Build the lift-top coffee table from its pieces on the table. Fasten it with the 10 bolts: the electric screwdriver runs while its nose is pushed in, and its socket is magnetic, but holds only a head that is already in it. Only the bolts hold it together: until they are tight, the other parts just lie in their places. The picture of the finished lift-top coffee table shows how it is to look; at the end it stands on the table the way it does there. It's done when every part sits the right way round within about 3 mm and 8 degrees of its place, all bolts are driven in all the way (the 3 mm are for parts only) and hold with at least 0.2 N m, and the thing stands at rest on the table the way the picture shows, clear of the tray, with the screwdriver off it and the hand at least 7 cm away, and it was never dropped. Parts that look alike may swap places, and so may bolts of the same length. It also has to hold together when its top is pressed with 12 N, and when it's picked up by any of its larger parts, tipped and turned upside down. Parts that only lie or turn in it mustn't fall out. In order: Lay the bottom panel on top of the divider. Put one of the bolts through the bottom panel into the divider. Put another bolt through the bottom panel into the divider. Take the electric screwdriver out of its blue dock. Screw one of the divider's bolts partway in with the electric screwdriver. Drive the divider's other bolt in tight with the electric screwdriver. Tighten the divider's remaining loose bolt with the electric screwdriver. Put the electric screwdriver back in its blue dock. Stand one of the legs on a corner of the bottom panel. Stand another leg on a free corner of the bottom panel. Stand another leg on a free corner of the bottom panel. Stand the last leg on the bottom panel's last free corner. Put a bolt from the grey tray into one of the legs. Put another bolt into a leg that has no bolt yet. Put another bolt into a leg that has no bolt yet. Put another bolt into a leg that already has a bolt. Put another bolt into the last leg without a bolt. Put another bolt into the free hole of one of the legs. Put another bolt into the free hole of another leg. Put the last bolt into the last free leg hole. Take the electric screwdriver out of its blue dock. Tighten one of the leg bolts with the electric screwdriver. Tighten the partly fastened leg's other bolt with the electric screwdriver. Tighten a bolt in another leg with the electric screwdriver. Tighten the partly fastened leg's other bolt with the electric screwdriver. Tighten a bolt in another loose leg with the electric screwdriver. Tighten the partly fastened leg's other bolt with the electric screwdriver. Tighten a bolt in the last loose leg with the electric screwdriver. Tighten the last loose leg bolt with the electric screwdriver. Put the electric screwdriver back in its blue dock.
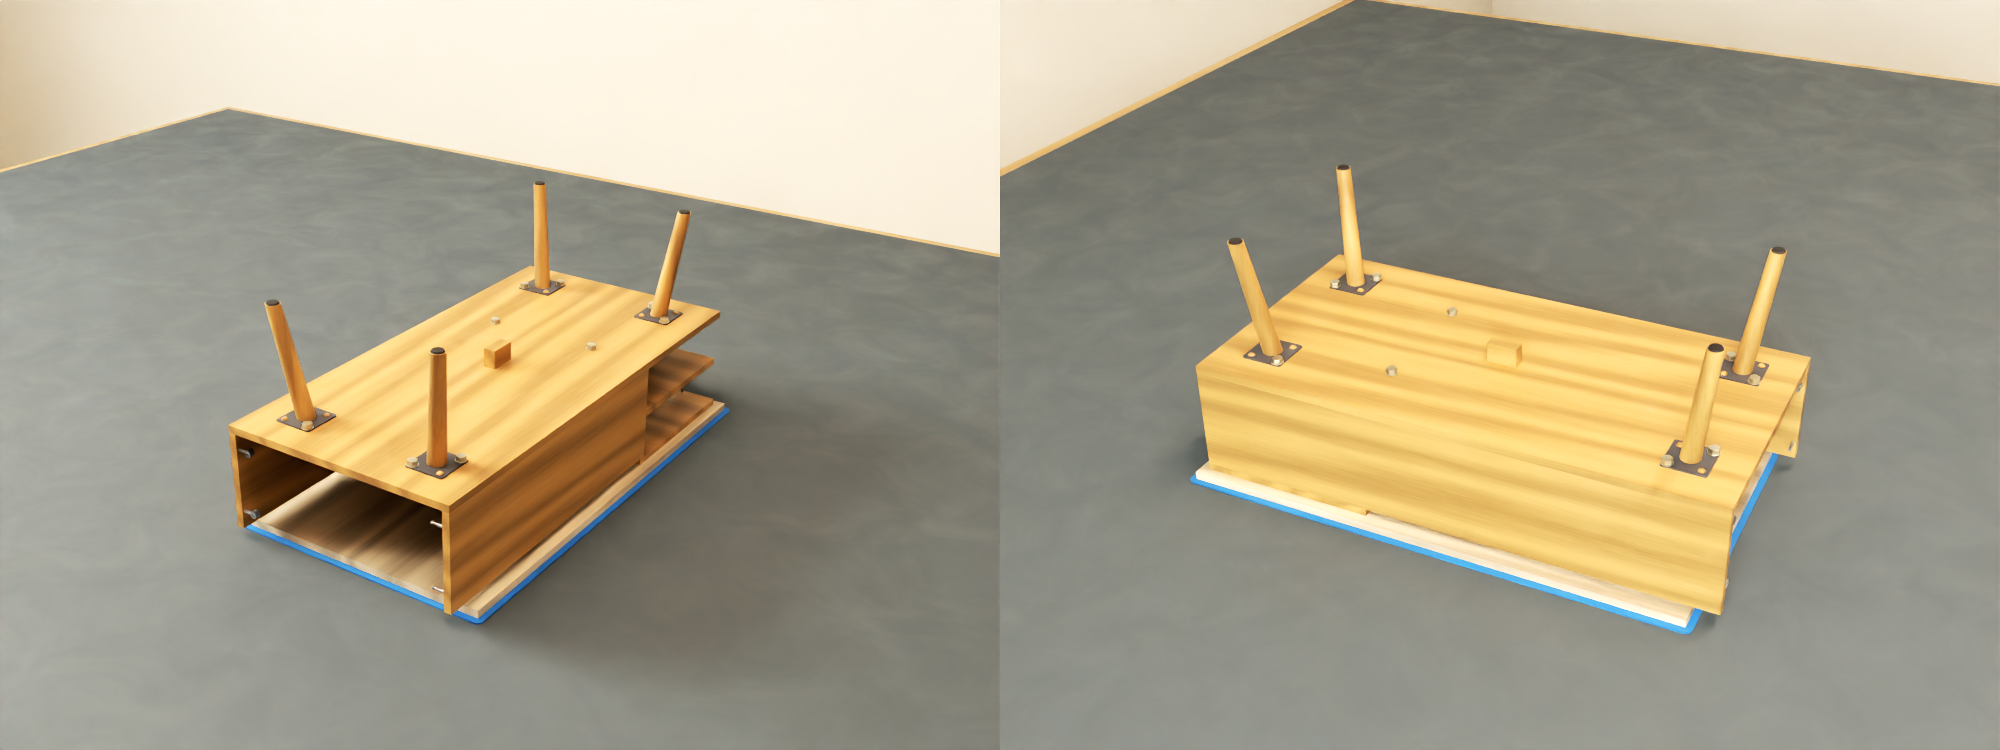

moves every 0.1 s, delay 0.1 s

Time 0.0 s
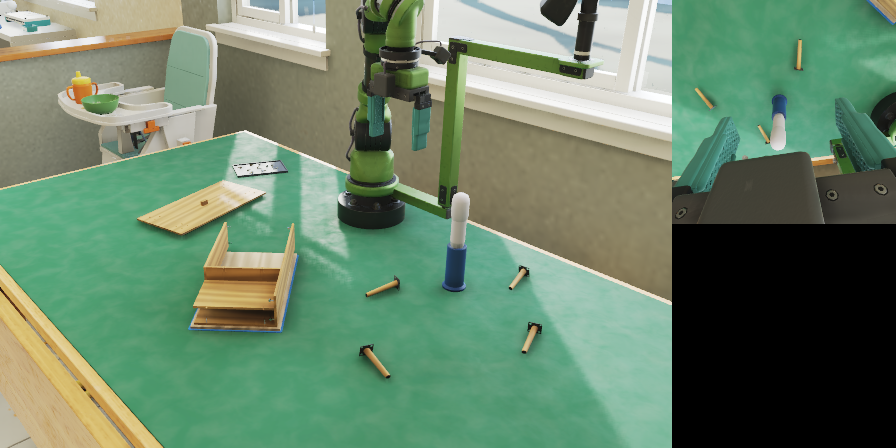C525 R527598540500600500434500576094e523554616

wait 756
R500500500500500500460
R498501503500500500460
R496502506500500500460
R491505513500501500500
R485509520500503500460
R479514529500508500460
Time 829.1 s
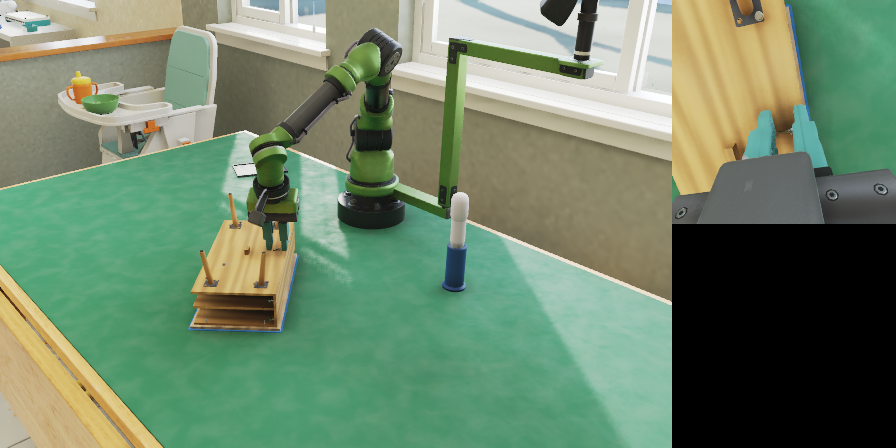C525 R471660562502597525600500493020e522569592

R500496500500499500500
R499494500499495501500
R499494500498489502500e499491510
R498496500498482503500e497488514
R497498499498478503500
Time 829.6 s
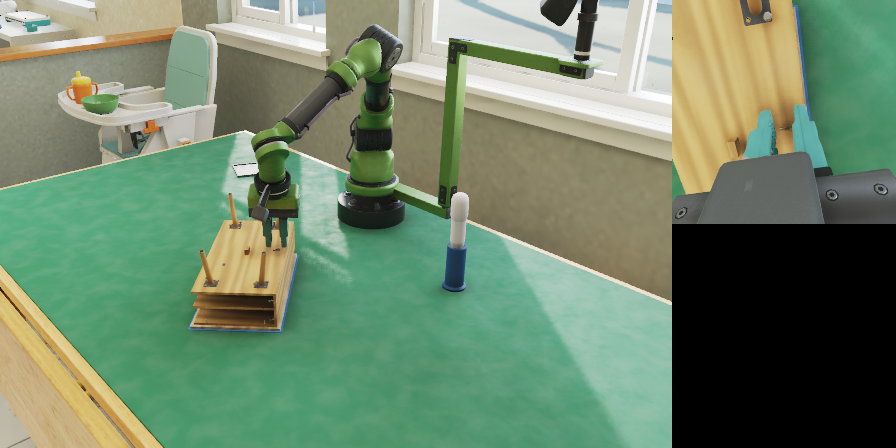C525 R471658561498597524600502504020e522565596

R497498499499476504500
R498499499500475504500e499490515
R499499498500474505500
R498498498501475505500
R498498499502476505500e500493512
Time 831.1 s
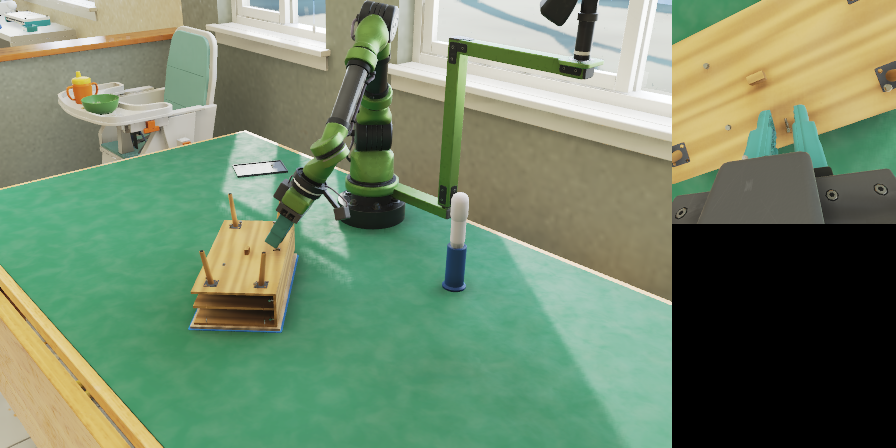C525 R469656559448585505517505598020e522557610

R501500499504491504500
R501500500503495502500
R500500500
R500500500500500500500
hold
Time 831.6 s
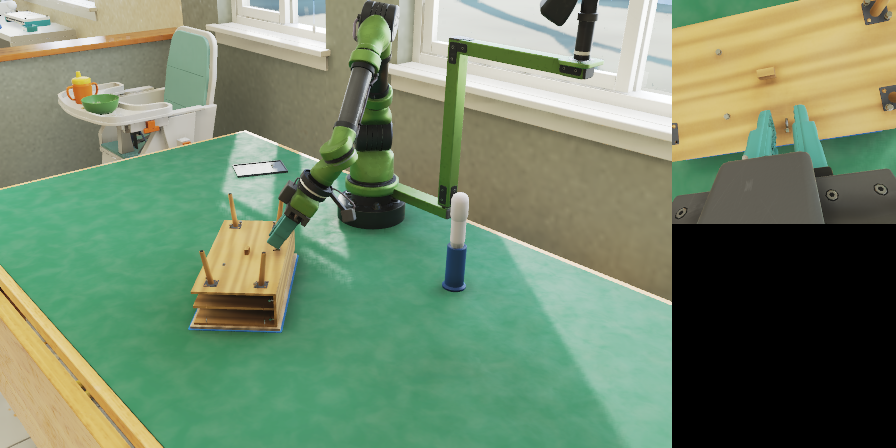C525 R469656558443582503506500600020e523557610

R500500500
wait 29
R500500500500500500491
R500500500500500503500
R500500501500500507500e503502496
R501500501501501512500
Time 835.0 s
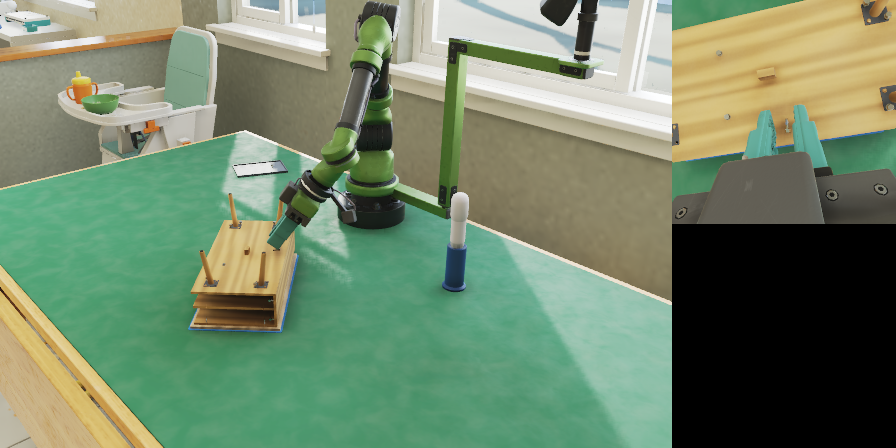C525 R469656559439580503506500600016e524557610

R501500500501501516500e508507487
R501501500502501518500
R501501500502501518500e509512481
R501501499501501518500e508514480
R501501499501501519500e508516479
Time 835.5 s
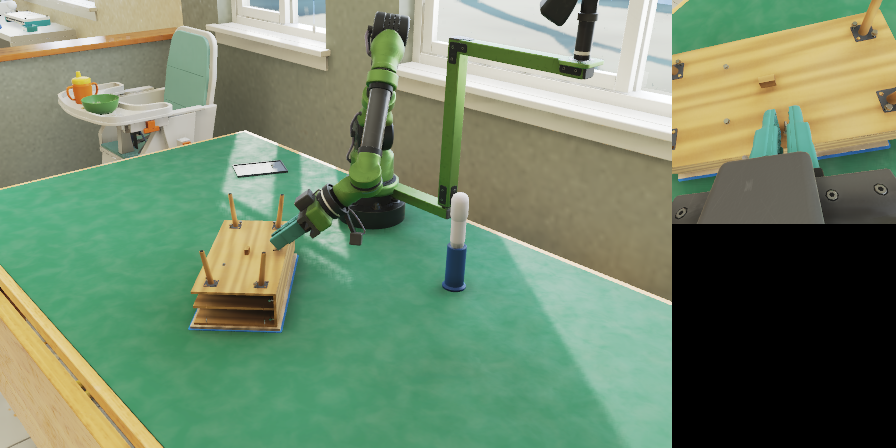C525 R470657559418557507508500600011e529563601

R501501499501500519500e509518477
R501501500501500518500e509519478
R501501500501501515500
R501501500501501511500e505514486
R501500500500500506500
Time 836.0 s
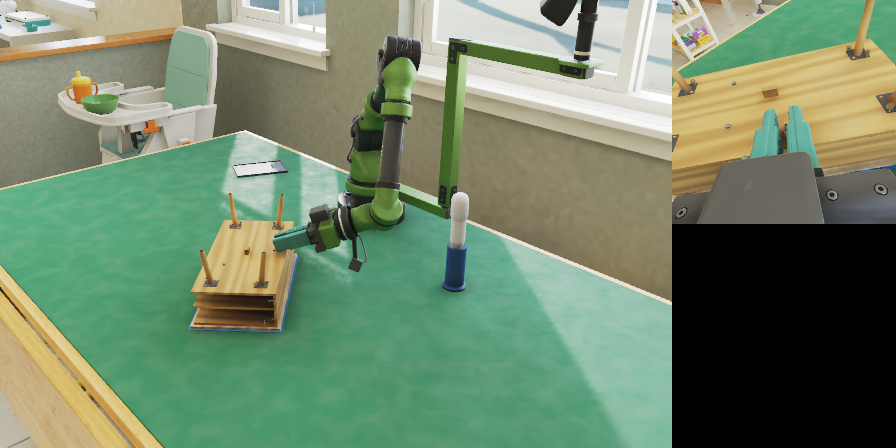C525 R470657559405530509509500600011e533572590

R500500500500500502500
hold
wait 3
R500501501
Re494500499
R500502500
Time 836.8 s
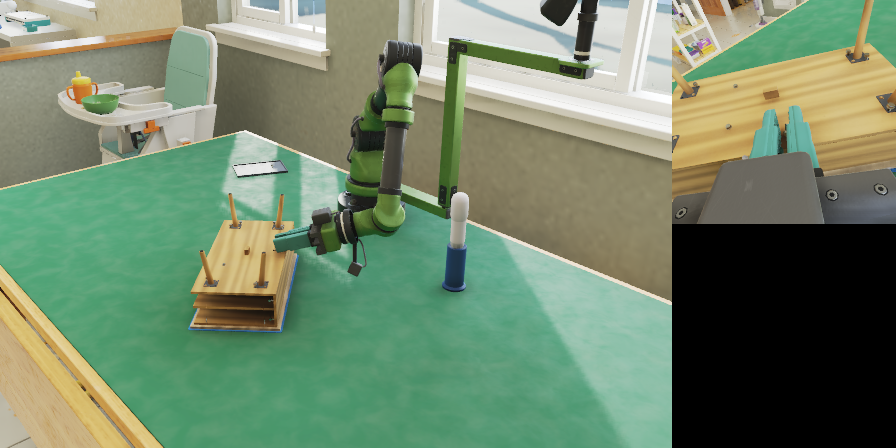C525 R470658559404528509509500600011e532573589

Re493501498
R500502500
R499502500e493501498
R500502500
R500500500
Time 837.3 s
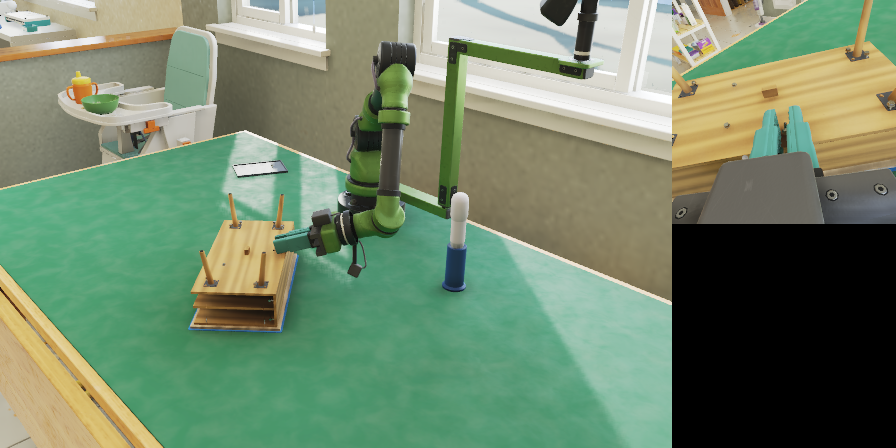C525 R470658559404528509509500600011e529573589

hold
hold
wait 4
R500500500500500500489
hold
hold
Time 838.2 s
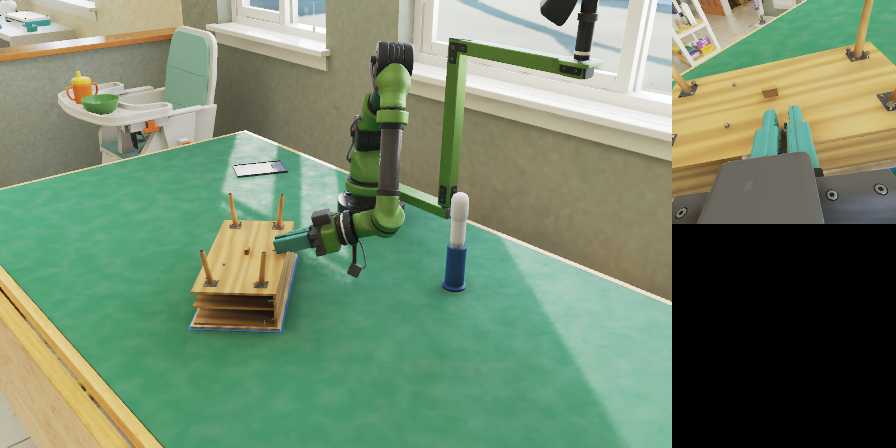C525 R470658559404528509509500600009e529573589

hold
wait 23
R500499500
R500496500
R500493499
R499492497501500499500e493495505
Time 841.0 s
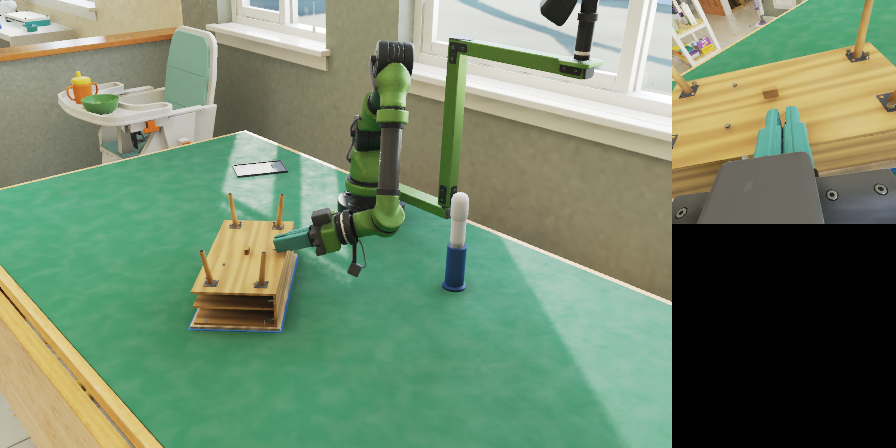C525 R470657559404528509509500600006e529572590

R495492491508498495500
R490495483517494489500
R488497479525490484500
R488498479529487480500
R488499480529484479500
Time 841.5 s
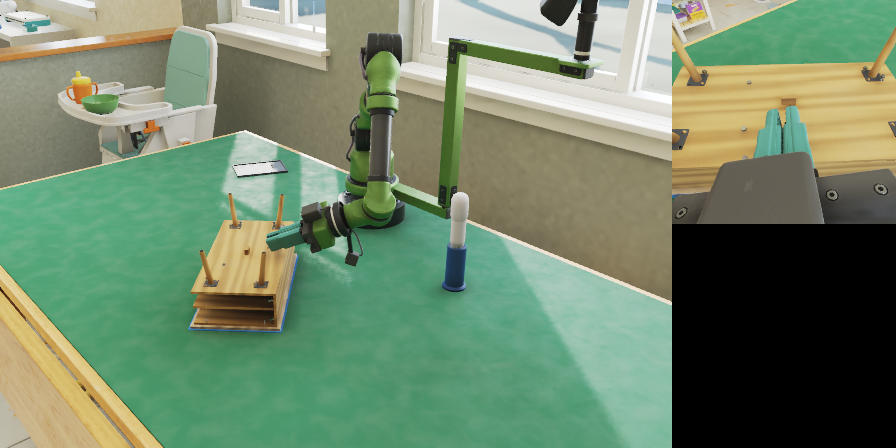C525 R466654551410543509496472596006e521567594

R488499480529482479500
R489499480528479479500
R489499480526477478500
R489500481525476478500
R490501481523474479500
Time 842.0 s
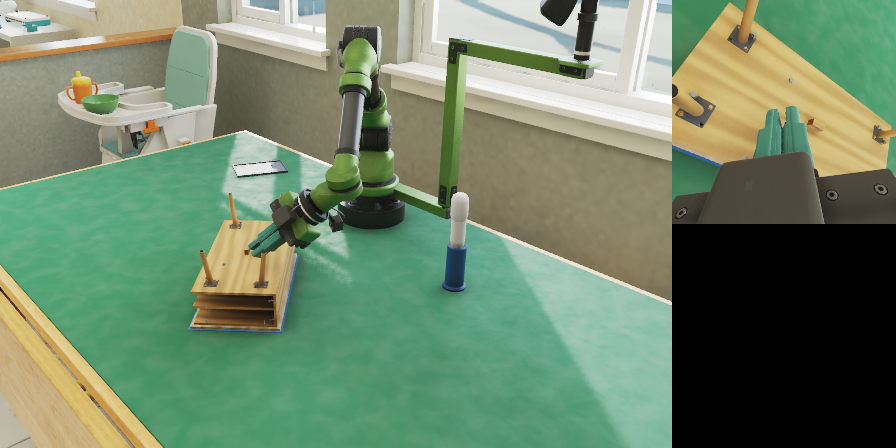C525 R460654541431571509448441562006e510567597

R491501481521472479500
R492500482520471479500
R492500482518470479500
R491499482515469479500
R491499483512467478500
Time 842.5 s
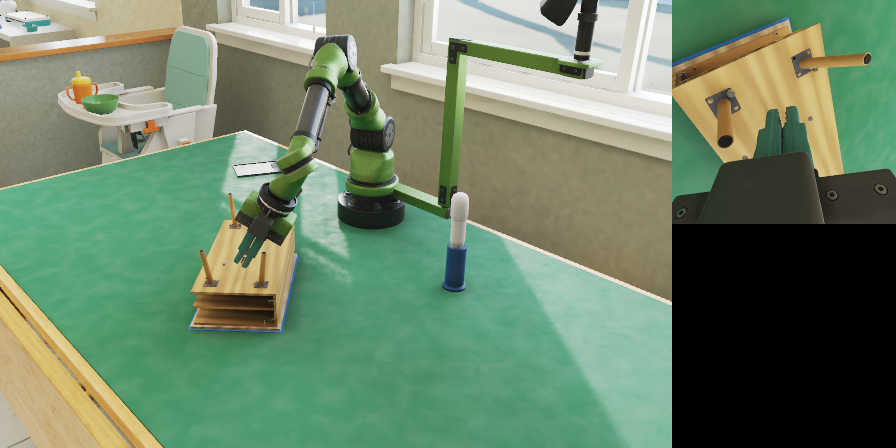C525 R455654530459591509409458503006e496573594

R492499483510466478500
R492500483508467480500
R491499483506469482500
R490500485503475486500
R490504491501486492500
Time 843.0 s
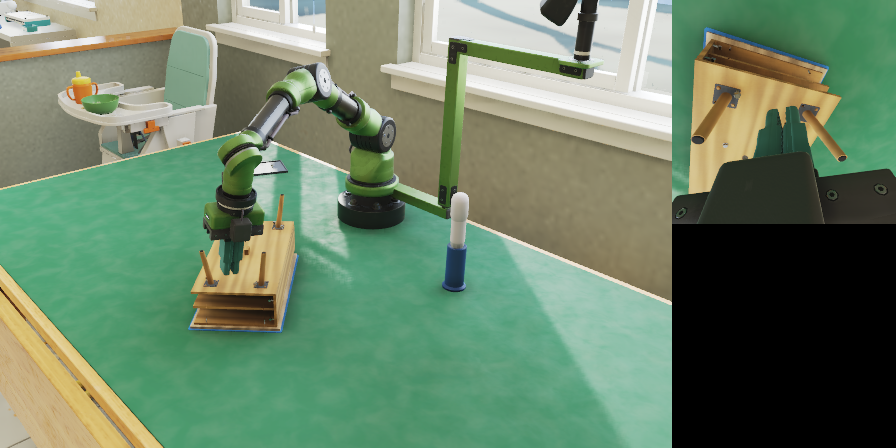C525 R451653521490599508416496446006e485590587

R491507497500494497500
R493509503500498499500
R495508504
R497505504
R498503502
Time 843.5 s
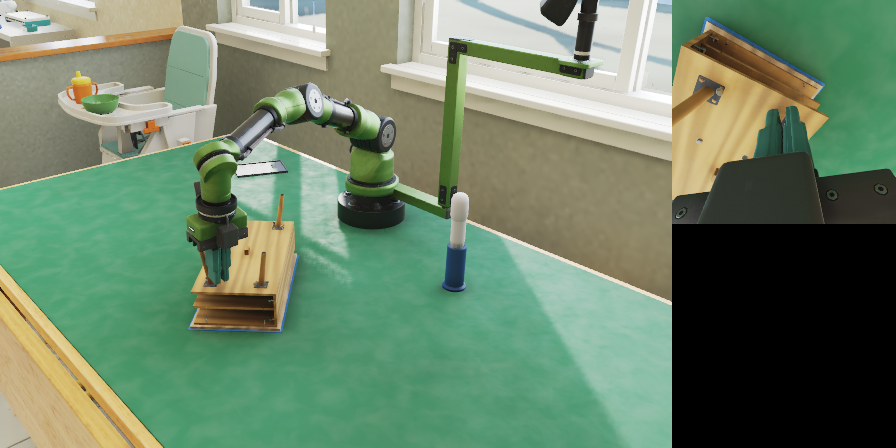C525 R447657521494600508421500439006e483593587

hold
hold
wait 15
R500501500
R500502500
R500504500
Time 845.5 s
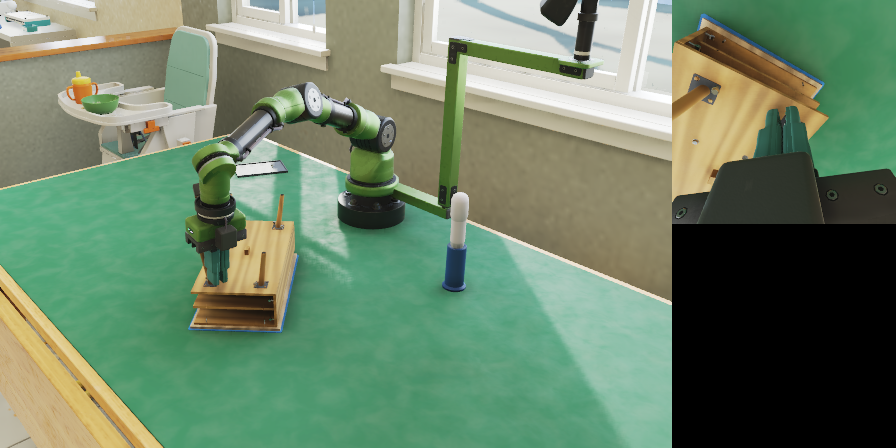C525 R447658521494600508421500439006e482593587

R500504500
R500503500
R500502500
hold
R500501500
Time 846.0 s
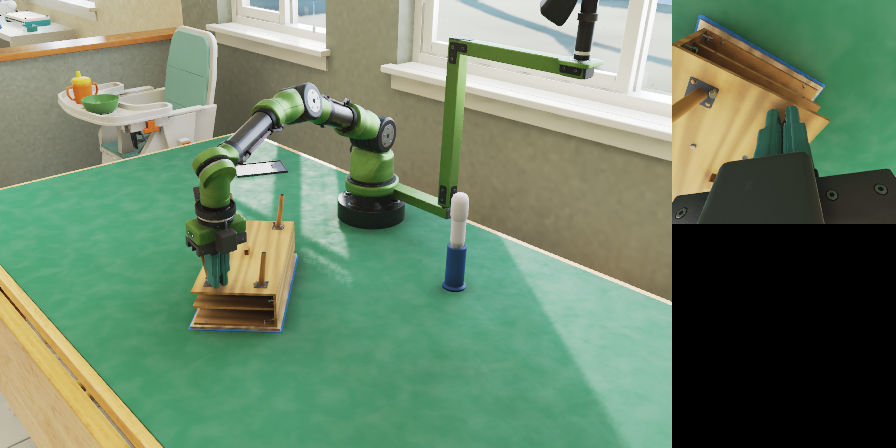C525 R447659521494600508421500439006e482594587

hold
R500501500
R500501500
R500502500
hold
R500503500
R500505500
R500506500
R500500500
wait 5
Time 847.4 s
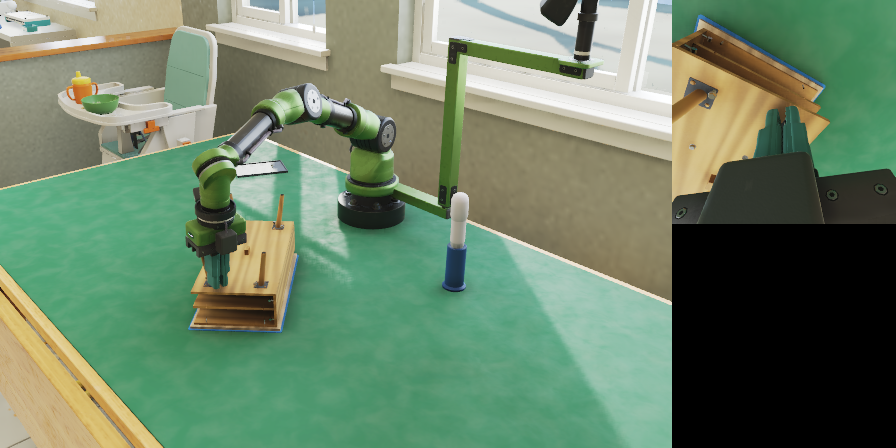C525 R447659521494600508421500439006e482594587

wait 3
R499501500
hold
R500501499
hold
hold
R500500500
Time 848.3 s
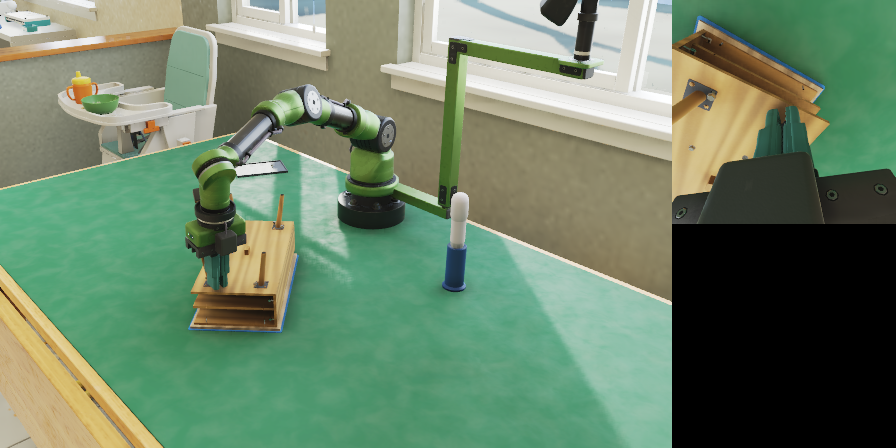C525 R446660521494599508421500439006e482594587

R501500501
R501501501
R500503500
R500504500
R500503500
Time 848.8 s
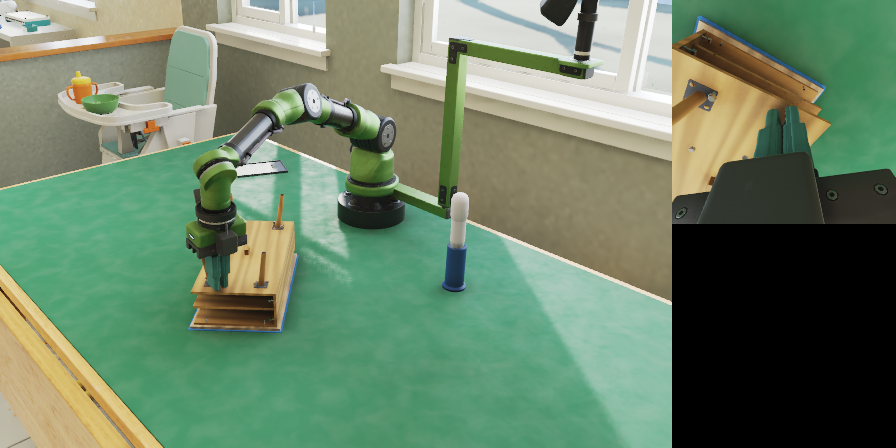C525 R447660521494600508421500439006e482594587

R500503500
R500503500
hold
hold
hold
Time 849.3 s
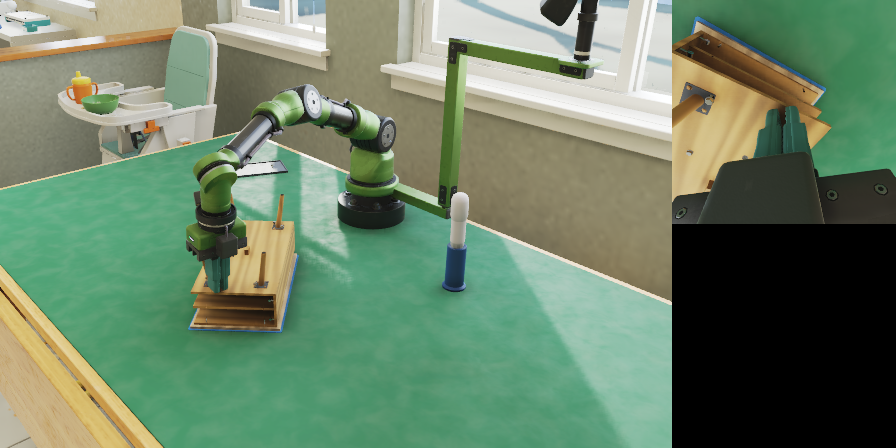C525 R447661521494599508421500439006e482594587

hold
R500502501501500500515
R500502501501500500505
R500501501
hold
R501500501
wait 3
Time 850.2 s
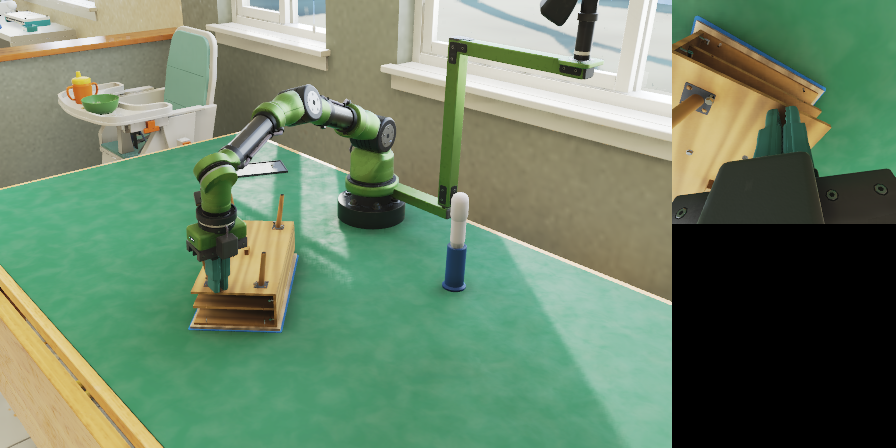C525 R447661521493599508421500439011e482594587

R500500500
hold
hold
hold
hold
hold
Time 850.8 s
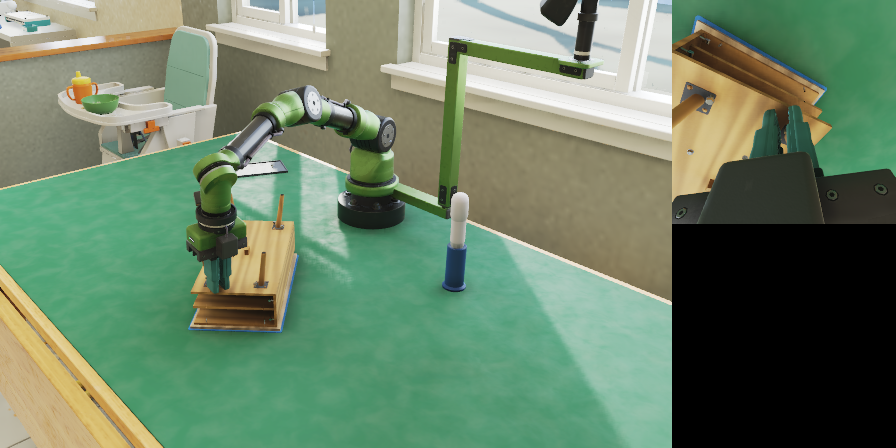C525 R447661521494599509421500439011e482595586

hold
hold
hold
hold
hold
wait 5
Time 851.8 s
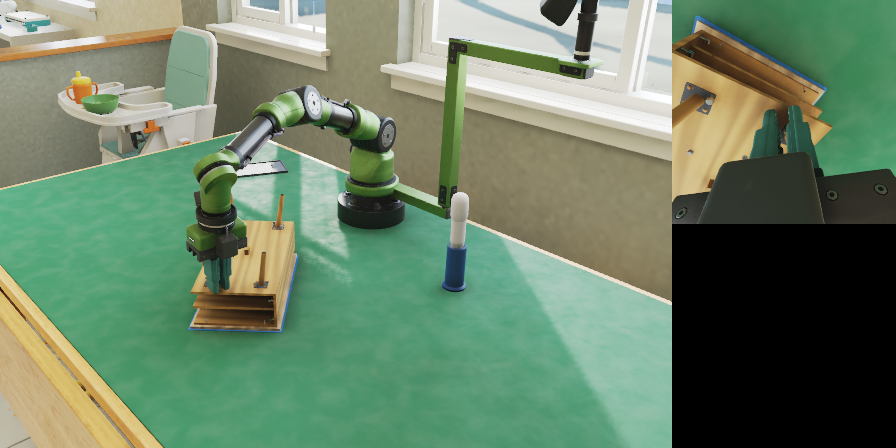C525 R447661521494599509421500439011e482595586

hold
hold
hold
hold
hold
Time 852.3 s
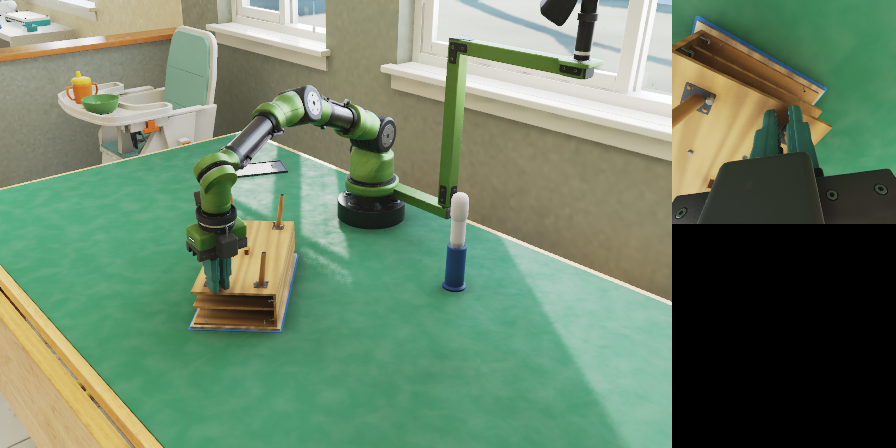C525 R447661521494599509421500439011e482595586

hold
hold
hold
hold
hold
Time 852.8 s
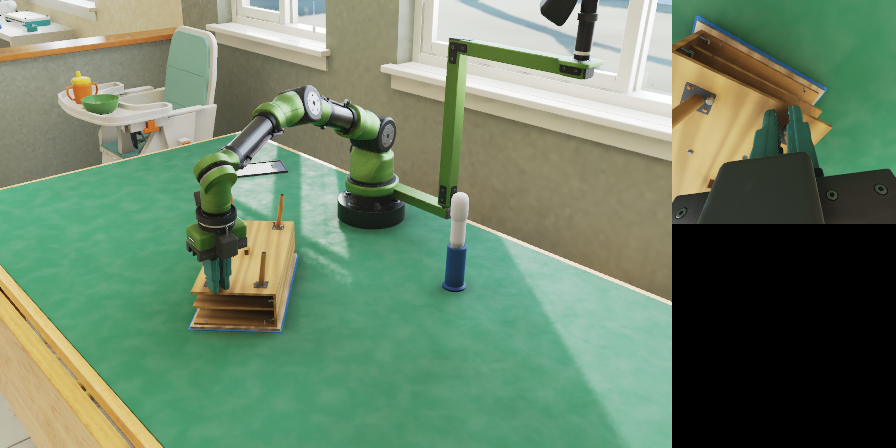C525 R447661521494599509421500439011e482595586

hold
hold
hold
hold
hold
hold
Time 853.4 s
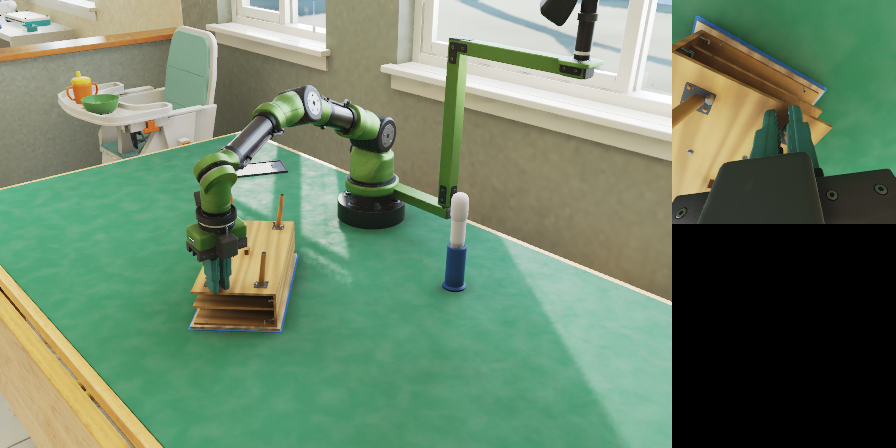C525 R447661521494599509421500439011e482595586

hold
hold
hold
hold
hold
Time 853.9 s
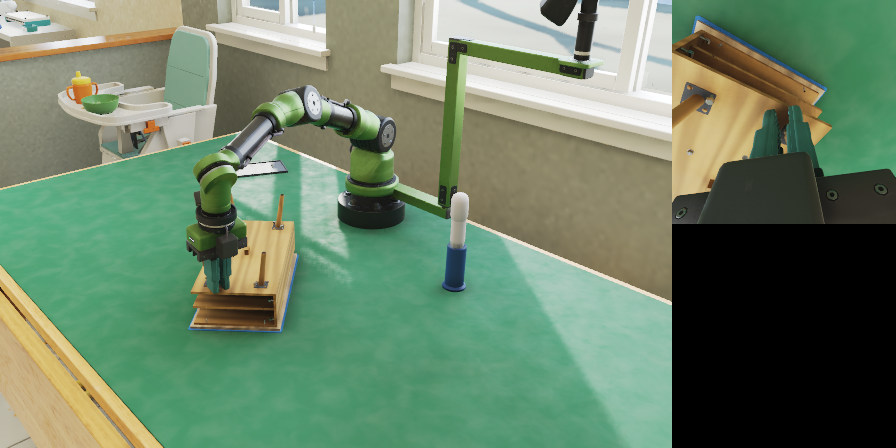C525 R447661521494599509421500439011e482595586

hold
hold
hold
hold
hold
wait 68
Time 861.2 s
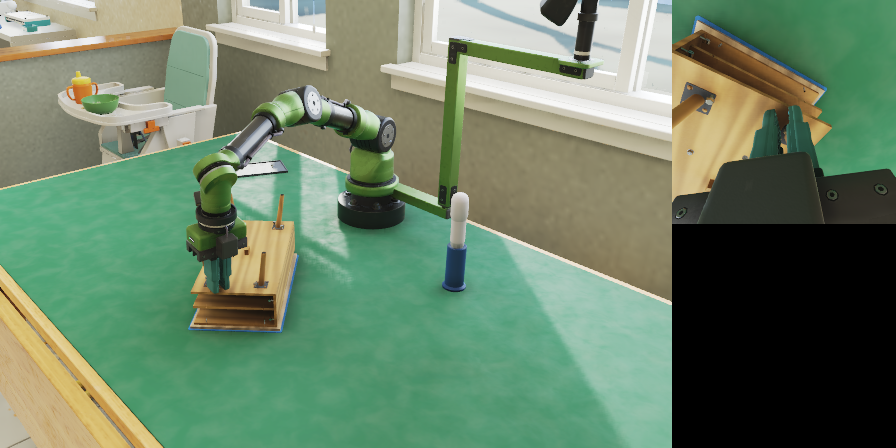C525 R447661521494599509421500439011e482595586

hold
hold
hold
hold
hold
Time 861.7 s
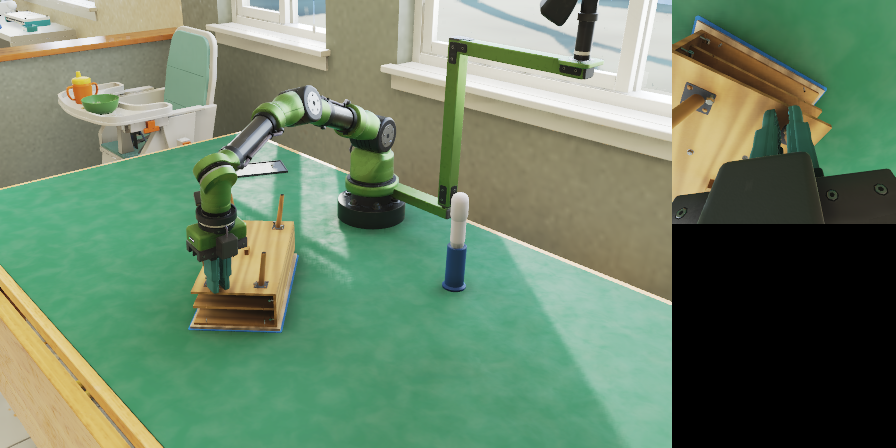C525 R447661521494599509421500439011e482595586

hold
hold
hold
hold
hold
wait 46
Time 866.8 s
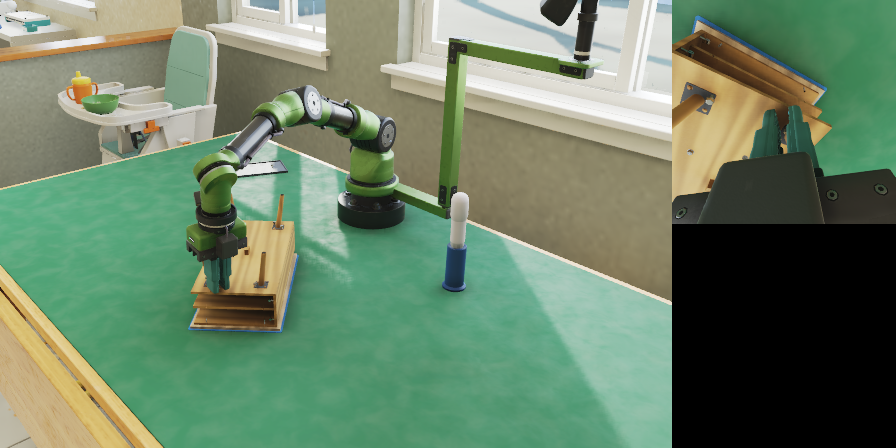C525 R447661521494599509421500439011e482595586

hold
hold
hold
hold
hold
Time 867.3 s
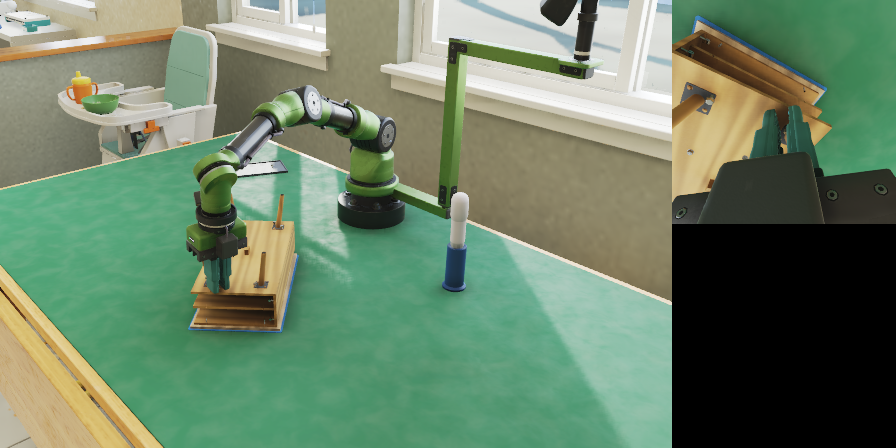C525 R447661521494599509421500439011e482595586

hold
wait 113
R501498499
R503495497
R504492495
R505491496
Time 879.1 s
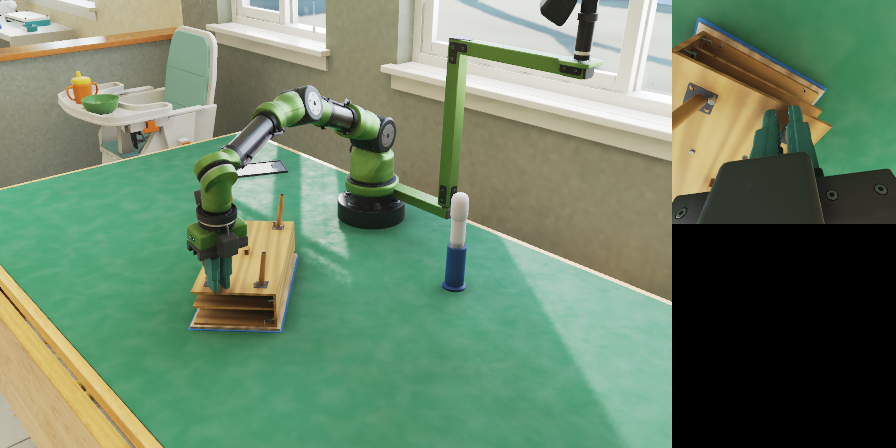C525 R448660520494599509421500439011e483595586

R506491506499502500500
R508492520499504500500
R509493535499511500500
R510493546498519501500
R508493550496529501500
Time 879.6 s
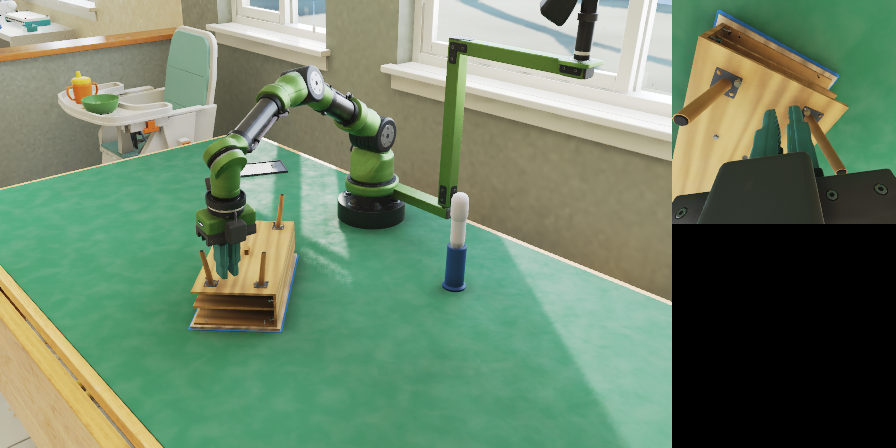C525 R451655530494600508414499449011e484578598

R507495550496536501500
R505496547496540501500
R505496542496541500500
R504496540496542500500
R504496539496542500500
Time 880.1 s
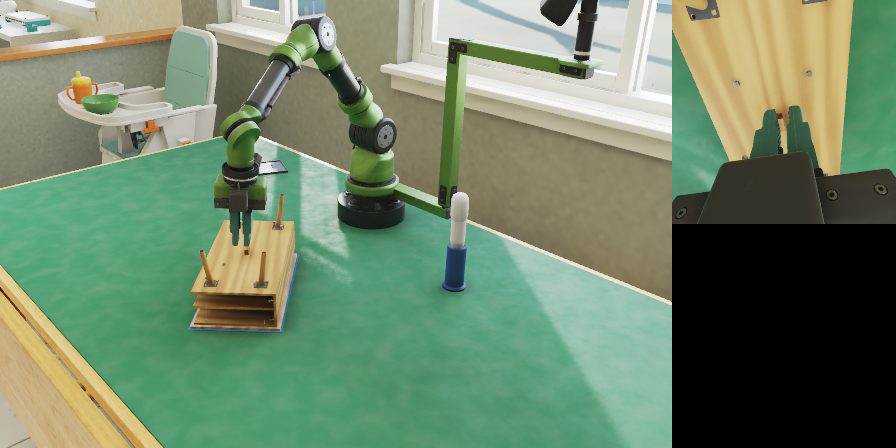C525 R455653555496600503401495515011e492561616

R505498540496542499500
R506499540496541499500
R507500541497541498500
R507500542497541498500
R507500542497542498500
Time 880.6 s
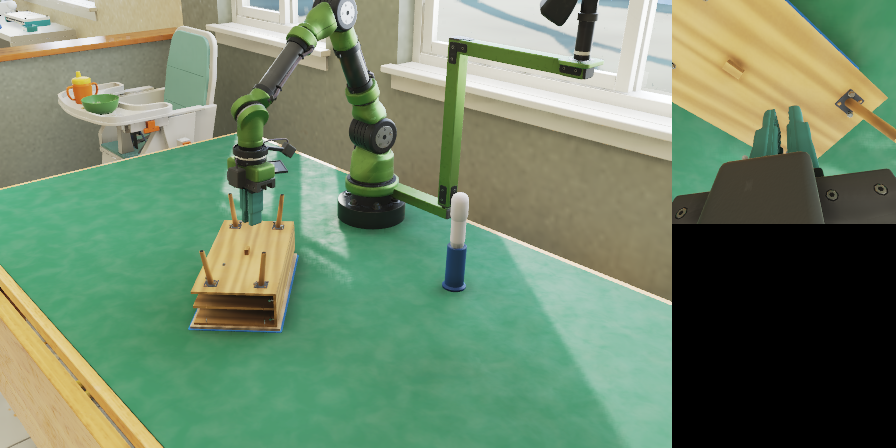C525 R458652577498600498440500580011e504553629

R508500543497542498500
R508500544497541497500
R507500544497541497500
R507500544497541496500
R507500544497541496500
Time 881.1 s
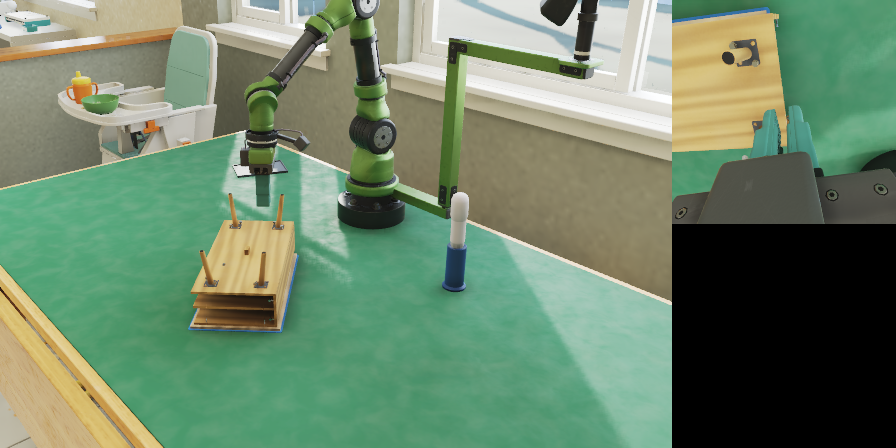C525 R462652600499600493514507599011e516549641

R506501544497541495500
R505502543498541495500
R503501543498541495500
R503500543498540494500
R501500542498540494500
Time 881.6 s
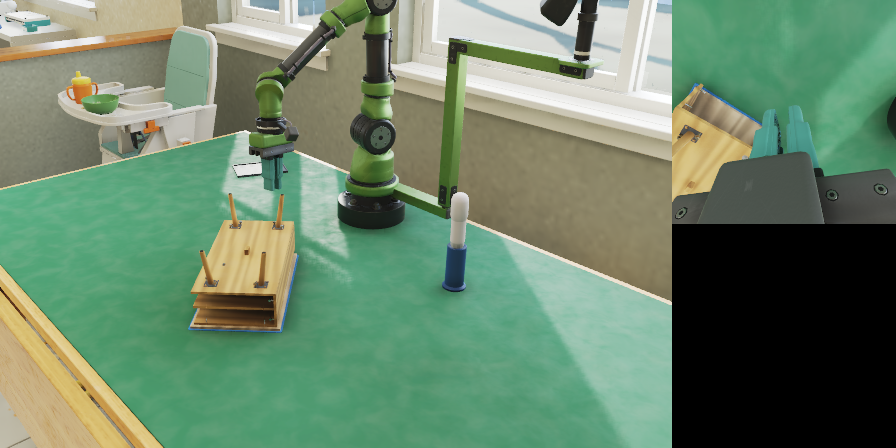C525 R464652624500599487579508560011e526549647

R500500541499541493500
R499499540499541493500
R498499540499540493500
R499500539499538493500
R500501536499537493500
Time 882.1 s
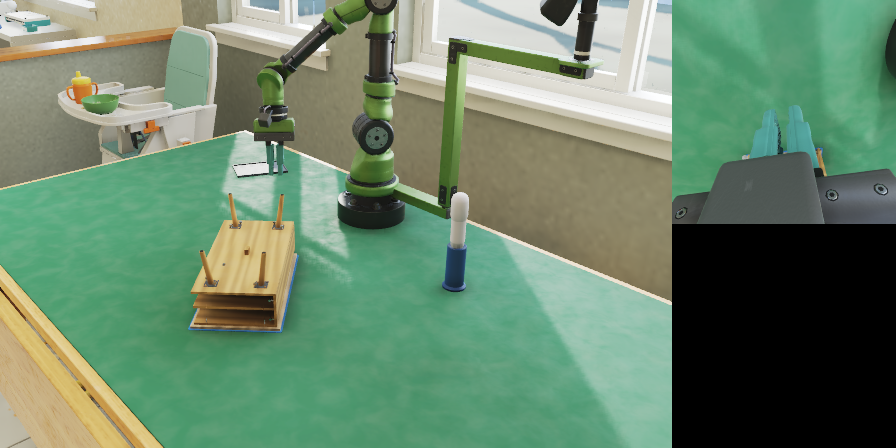C525 R464652645502599483599496489011e525549647

R500501534499536493500
R500500534499535492500
R500500533499534492500
R501499530500533492500
R501499524500528494500
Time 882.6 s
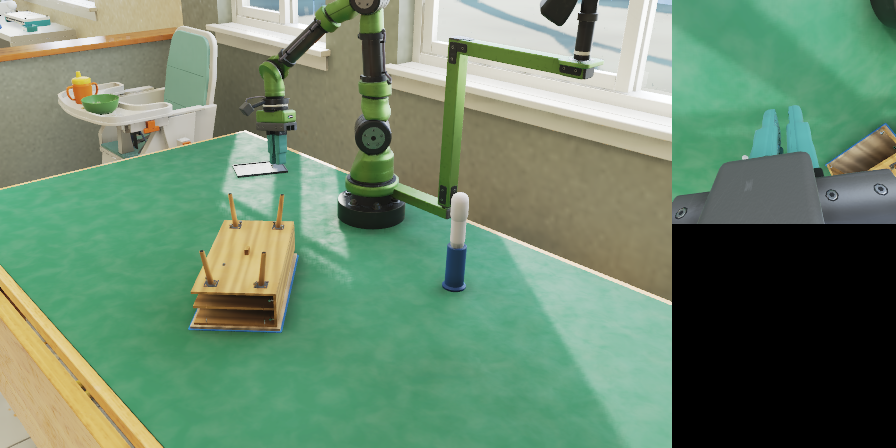C525 R464652664503598479570483430011e518549648

R501500518500520495500
R501500510500511497500
R501500504
hold
R500500500500500500500
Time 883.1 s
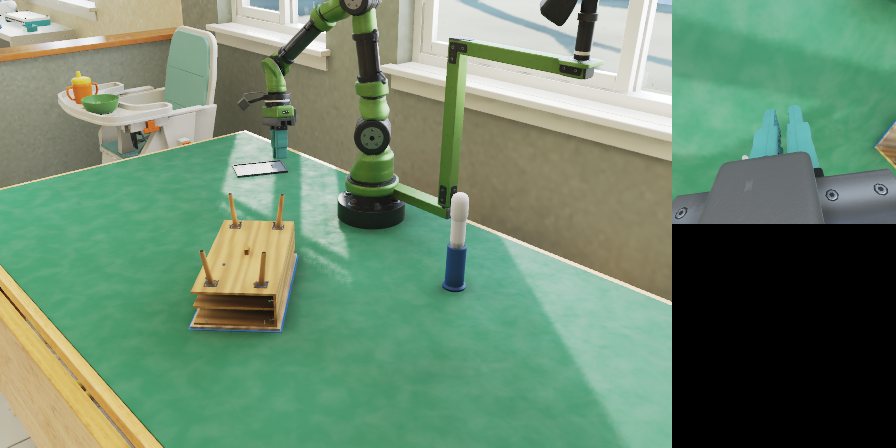C525 R465652670503597478548479415011e515549649

hold
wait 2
R500500504500505499500
R500500510500513497500
R501500519500522494500
R501500526499529492500
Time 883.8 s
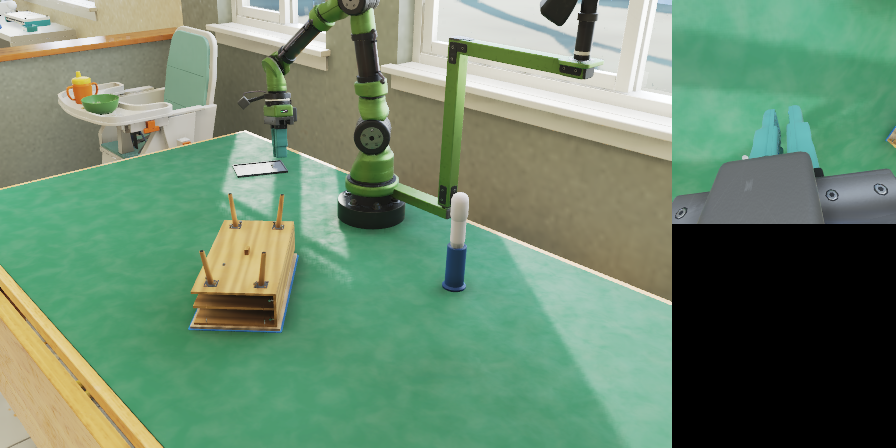C525 R465652675504597477531477408011e512550649

R500502530499533491500
R499504530500535491500
R498505530500535490500
R497505530500535489500
R494508531500536489500
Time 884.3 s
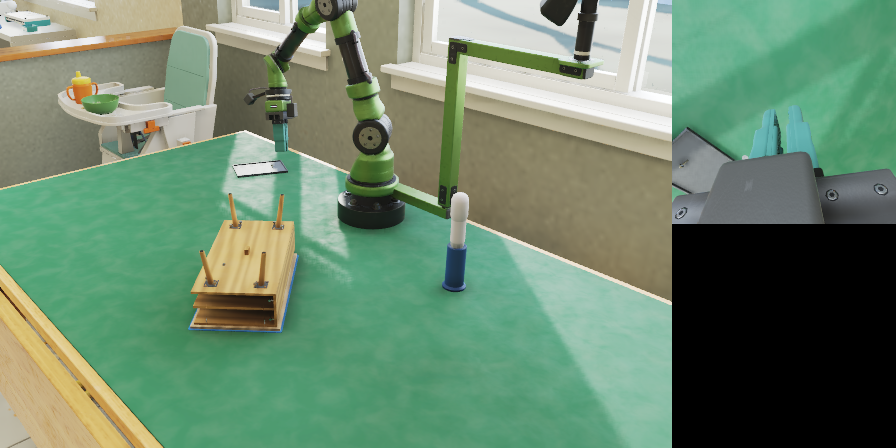C525 R464654691505596472465476409011e498554654

R492511533500538488500e457520510
R491514536501539487500
R490516537501538487500e449535514
R489520541501535488500e449544519
R486522544501531489500e452552523
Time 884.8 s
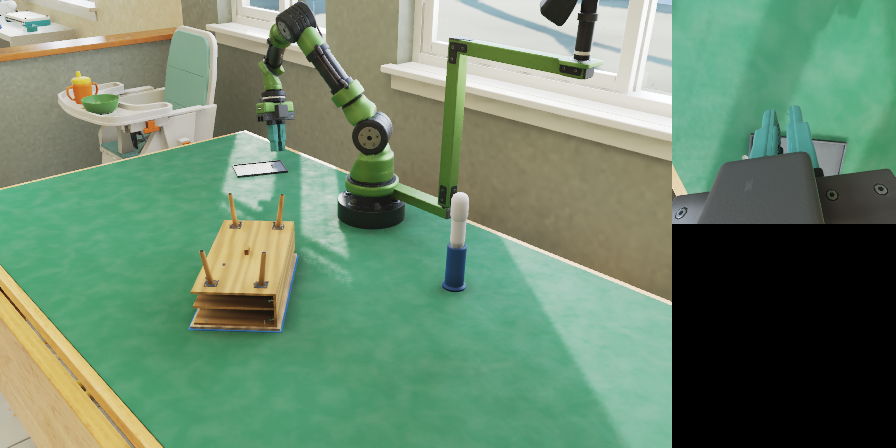C525 R459662710507595468411491455011e472570662

R487522542501523492500e462553525
R489520537500514496500e473549524
R493517528500507498500e483538518
R496514517e489527510
R498511508
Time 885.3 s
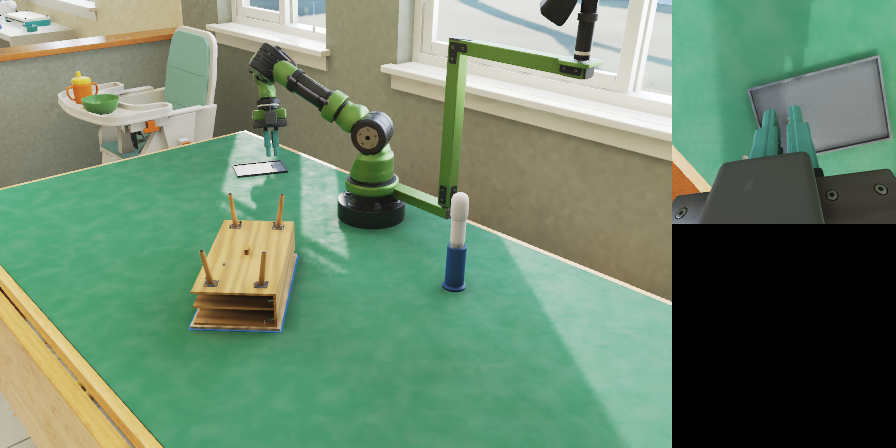C525 R454672728508594466402500478011e459593673

R499509502e494512499
R500506500
hold
hold
hold
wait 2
